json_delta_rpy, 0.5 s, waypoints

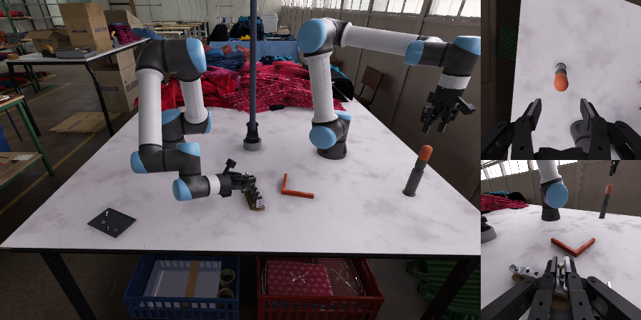R 445 -17 98, -54 81 -22, 83 55 -1, 11. L 394 647 295, 0 0 -100, 26 -97 0, 60. Camera 1267 -17 686, -85 -3 -52, -3 100 -1

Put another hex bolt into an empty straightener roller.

{"right": {"position": {"x": -2.0, "y": 9.2, "z": -2.6}, "rotation": {"roll": 0.5, "pitch": -0.4, "yaw": 0.0}, "grip": 0.10}, "left": {"position": {"x": -0.1, "y": 0.1, "z": 0.0}, "rotation": {"roll": -0.1, "pitch": 0.0, "yaw": 0.0}}}
